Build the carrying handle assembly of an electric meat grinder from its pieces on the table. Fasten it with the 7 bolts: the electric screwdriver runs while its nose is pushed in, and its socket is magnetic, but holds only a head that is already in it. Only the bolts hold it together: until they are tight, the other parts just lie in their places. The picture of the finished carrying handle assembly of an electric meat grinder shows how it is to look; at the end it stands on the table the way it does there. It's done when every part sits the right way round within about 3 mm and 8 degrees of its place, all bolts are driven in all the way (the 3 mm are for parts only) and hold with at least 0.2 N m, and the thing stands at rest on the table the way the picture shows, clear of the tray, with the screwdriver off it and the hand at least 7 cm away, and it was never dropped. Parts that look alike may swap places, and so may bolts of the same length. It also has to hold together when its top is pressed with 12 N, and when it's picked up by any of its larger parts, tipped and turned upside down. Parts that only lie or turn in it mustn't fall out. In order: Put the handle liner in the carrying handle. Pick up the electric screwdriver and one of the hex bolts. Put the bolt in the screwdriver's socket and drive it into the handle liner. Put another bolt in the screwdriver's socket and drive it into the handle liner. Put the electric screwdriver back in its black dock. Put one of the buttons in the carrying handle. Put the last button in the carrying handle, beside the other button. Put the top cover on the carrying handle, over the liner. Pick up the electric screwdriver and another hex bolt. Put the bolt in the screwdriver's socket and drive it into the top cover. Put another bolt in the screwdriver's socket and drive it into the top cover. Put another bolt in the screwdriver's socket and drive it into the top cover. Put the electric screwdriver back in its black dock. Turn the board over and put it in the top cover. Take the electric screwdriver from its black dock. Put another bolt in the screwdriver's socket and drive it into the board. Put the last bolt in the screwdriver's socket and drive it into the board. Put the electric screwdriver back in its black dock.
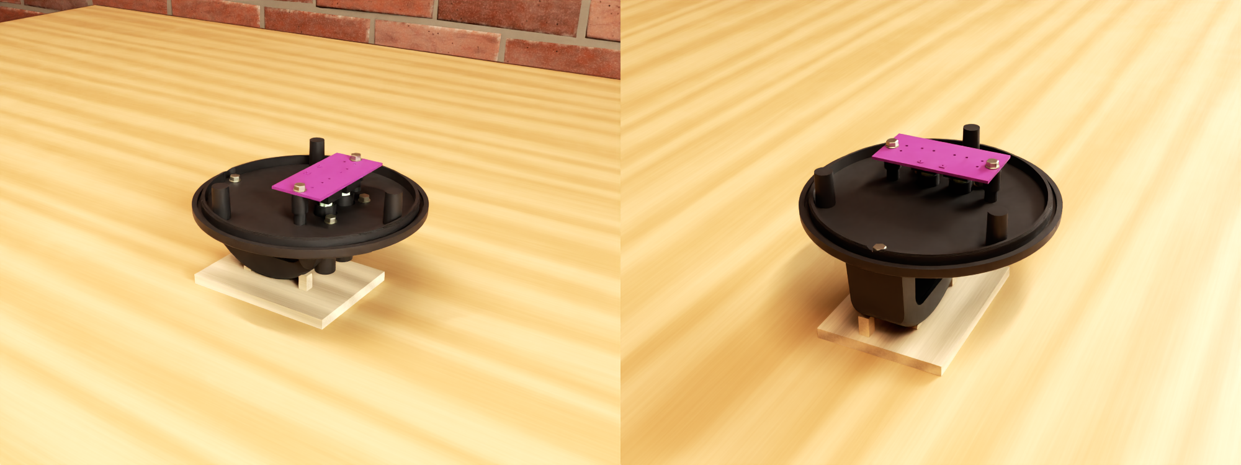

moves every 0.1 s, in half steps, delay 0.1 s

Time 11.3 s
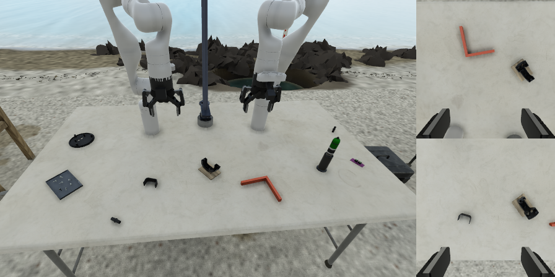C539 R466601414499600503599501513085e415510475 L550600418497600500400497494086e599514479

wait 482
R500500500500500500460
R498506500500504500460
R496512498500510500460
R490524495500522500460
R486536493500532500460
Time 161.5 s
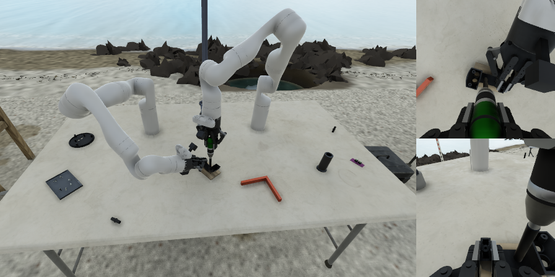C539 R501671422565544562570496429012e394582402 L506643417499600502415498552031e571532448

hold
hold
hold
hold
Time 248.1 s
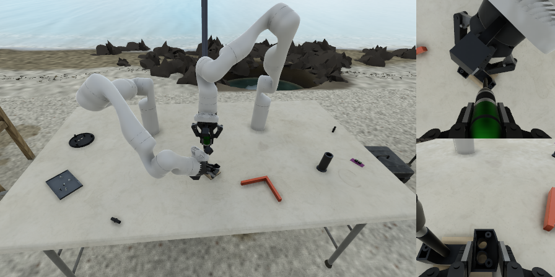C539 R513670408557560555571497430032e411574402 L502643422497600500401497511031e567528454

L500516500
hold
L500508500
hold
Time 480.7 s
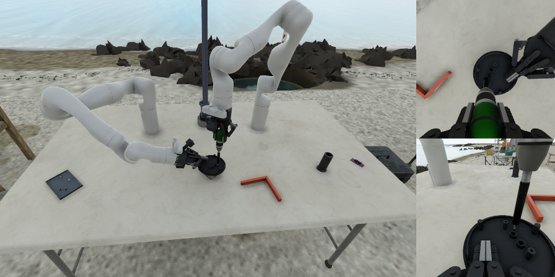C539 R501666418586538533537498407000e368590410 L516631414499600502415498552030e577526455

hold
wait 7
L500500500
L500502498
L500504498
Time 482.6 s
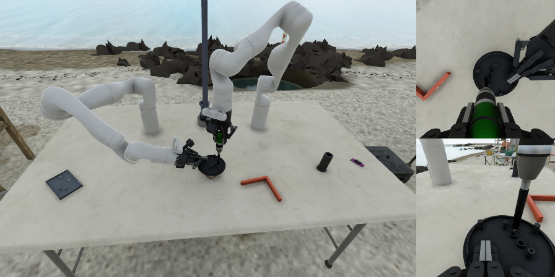C539 R501666418586538533537498407000e368590410 L516633413499600502415498552030e577526454

hold
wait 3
Le504504494
L500502500
L500508500
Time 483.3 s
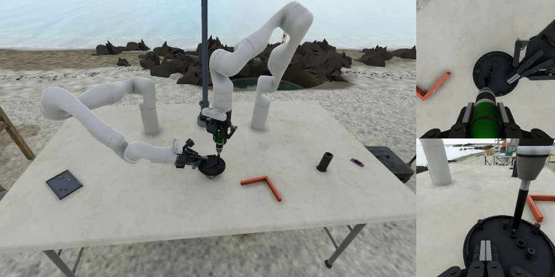C539 R501666418586538533537498407000e368590410 L516634413499600502414498552030e578527453

L502514500
L502516500
L502518500
hold
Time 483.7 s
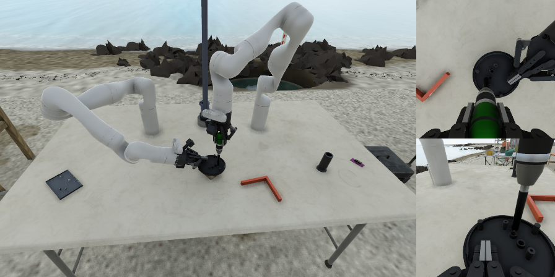C539 R501666418586538533537498407000e368590410 L516635413499600502415498552030e578527453

hold
hold
hold
hold
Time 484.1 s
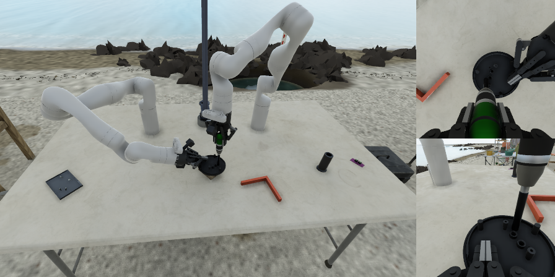C539 R501666418586538534537498407000e368590410 L516635413499600502415498552030e578527453

L502512500
hold
hold
hold
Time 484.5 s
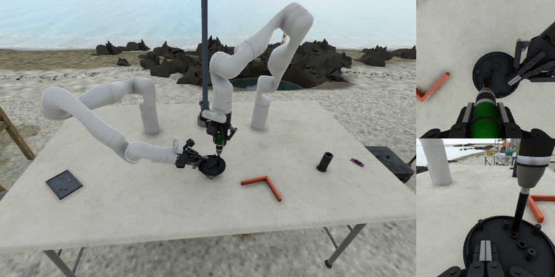C539 R501666418586538534537498407000e368590410 L516635413499600502415498552030e578527453

hold
hold
L502512500
hold
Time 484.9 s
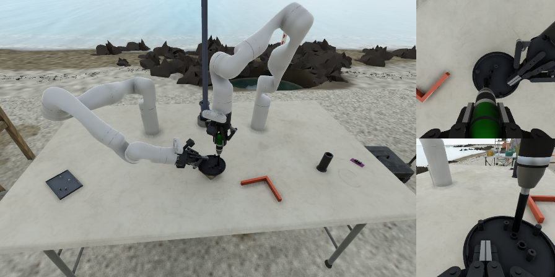C539 R501666418586537534537498407000e368591410 L516635413499600502415498552030e578527453

R500514500 L502512500
hold
hold
L502514500
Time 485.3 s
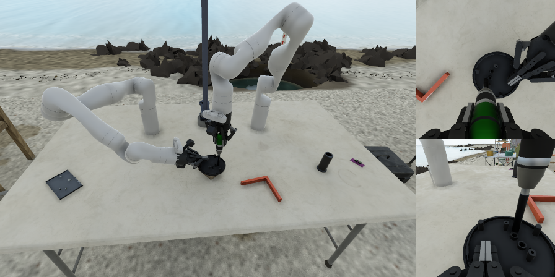C539 R501666418586537534537498407000e368591410 L516636413499600502415498552030e578527452

hold
hold
hold
hold
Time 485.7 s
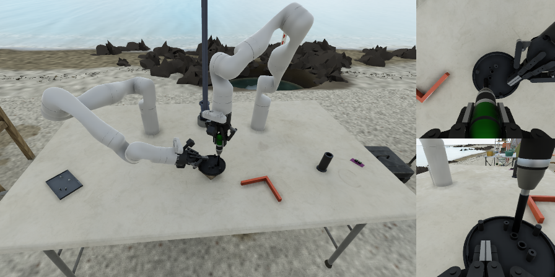C539 R501666418586537534537498407000e368591410 L516636413499600502415498552030e578527452

hold
L500514500
hold
hold
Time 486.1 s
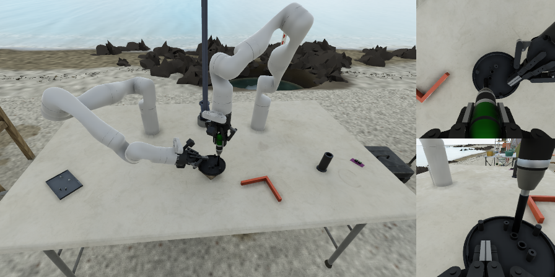C539 R501666418586537534537498407000e368591410 L516636413499600502415498552030e578528452

hold
hold
hold
hold
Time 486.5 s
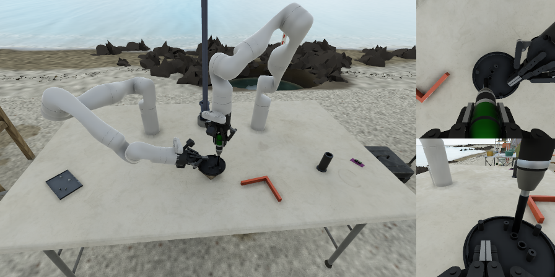C539 R501666418586537534537498407000e368591410 L516636413499600502415498552030e577528452

hold
L502514500
hold
hold
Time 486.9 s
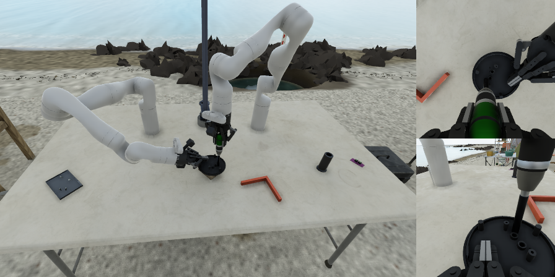C539 R501666418586537534537498407000e368591410 L516636413499600502415498552030e577528452

hold
hold
hold
L502514500
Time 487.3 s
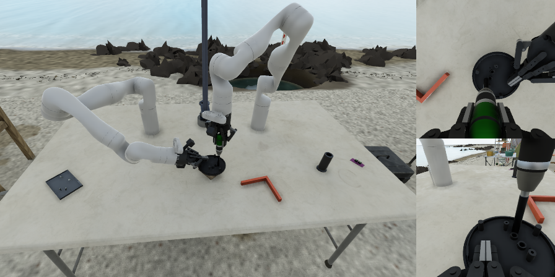C539 R501666418586537534537498407000e368591410 L516636413499600502414498552030e578528452

hold
hold
hold
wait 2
Le515516477
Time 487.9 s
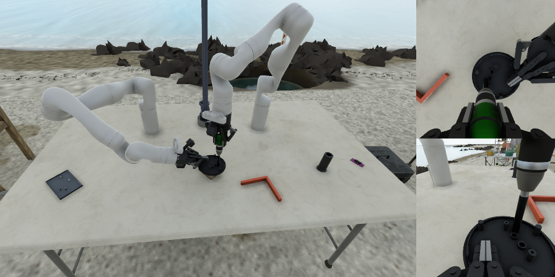C539 R501666418586537534537498407000e368591410 L516636413499600502415498552030e578528452

hold
hold
hold
hold
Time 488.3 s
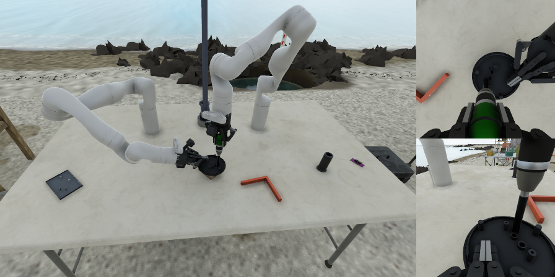C539 R501666418586537534537498407000e368591410 L516636413499600502415498552030e580529450

hold
hold
hold
hold
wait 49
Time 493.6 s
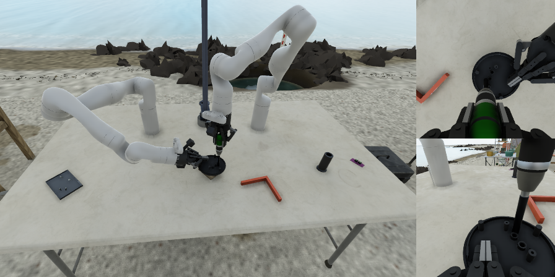C539 R502666418586537534537498407000e368591410 L516636413499600502415498552030e580529450

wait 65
L502512502
L502508502
L502500502
L502486502
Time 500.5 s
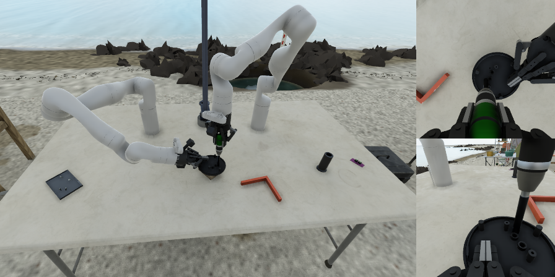C539 R502666418586537534537498407000e368591410 L516636413499600502415498552030e580529450

R498512500 L502472502
R498508500 L502458502
R498506500500500504503 L498454500
L500466500
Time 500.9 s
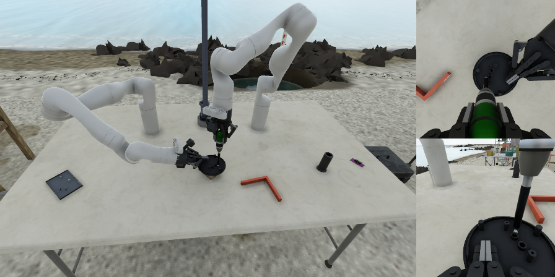C539 R502666418586537534537498407000e369590410 L516630414499600502415498552030e581527453

L500476498
L500488498
R496506494
R492496494
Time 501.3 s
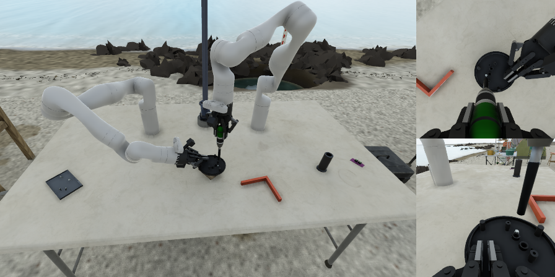C539 R501666419586538534538499407008e369590410 L516626413499600502415498552030e581527453

R485484491502502502500
R475468490504504504500
R464460492509506509504 L500498500
R449466489517512515500
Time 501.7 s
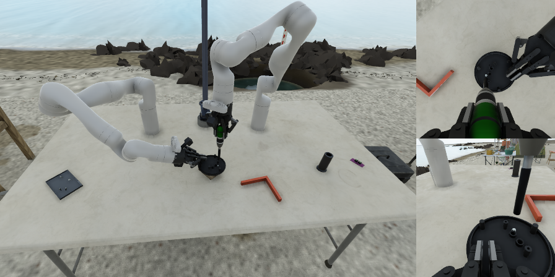C539 R498662417586539534536501407008e367585412 L516626413499600502415498552030e580527453

R432476492527516522500
R420486491536522528500
R410496492542528535500
R406504490544534537500
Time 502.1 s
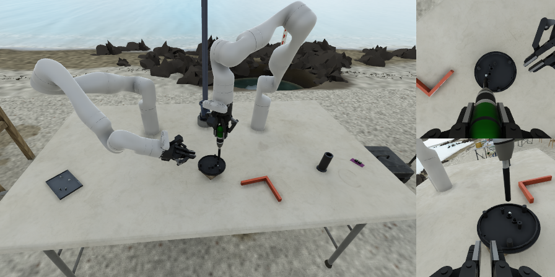C539 R481658415582548531519528406012e366562424 L516626413499600502415498552030e580527453

R404506490544536537500
R402508492542538537500
R402506492540538537500
R402506492540540537500
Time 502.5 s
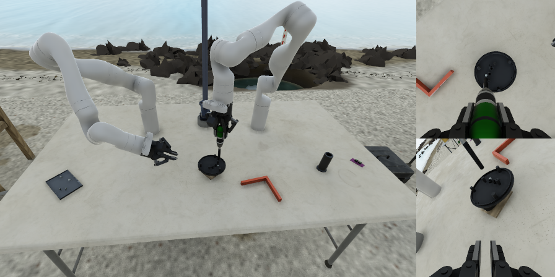C539 R462659413576559526487554417012e369549432 L516626413499600502415498552030e580527453

R402506490540542537500
R402508492538544536500
R404508490536546536500
R404508490534548534500
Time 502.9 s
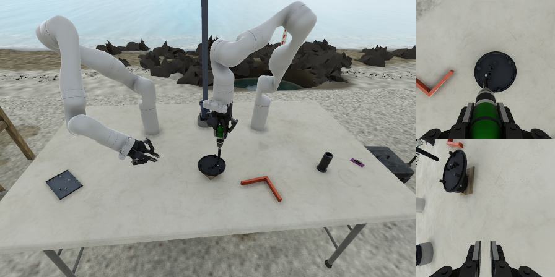C539 R437661412566572521444566450012e377536441 L516626413499600502415498552030e580527453

R404508490532550534500
R402508492528552534500
R404508492526552534500
R402508492526554532500
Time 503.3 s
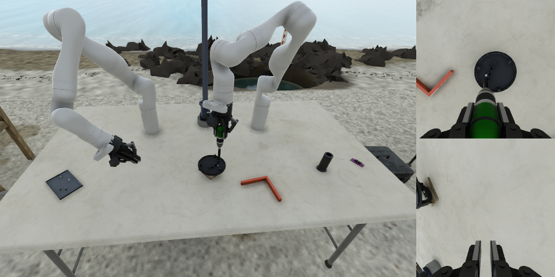C539 R415662412554583516417555492012e383531444 L516626413499600502415498552030e580527453

R400504490524556532500
R400504490522556531500
R402504490520556529500
R402506490516558529500
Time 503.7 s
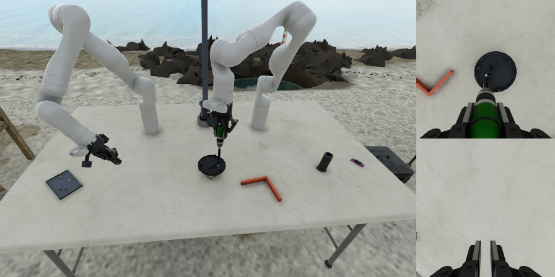C539 R393663411540591511413534537012e387529444 L516626413499600502415498552030e580527453

R402506492514560529500
R402506490512560527500
R402506490512560527500
R402506490508562525500
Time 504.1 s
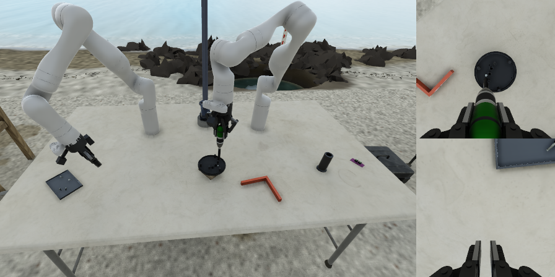C539 R373663410525597506435512575012e389529442 L516626413499600502415498552030e580527453

R402504490506564524500
R402506492504564524500
R408506490501562522500
R412512493499558520500
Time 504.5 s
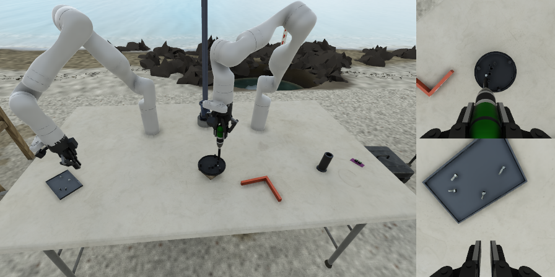C539 R353664409510599502476500597012e389532439 L516626413499600502415498552030e580527453

R424518491499550518500
R444530495499538514500
R460536496499526510500
R478540499500514506500
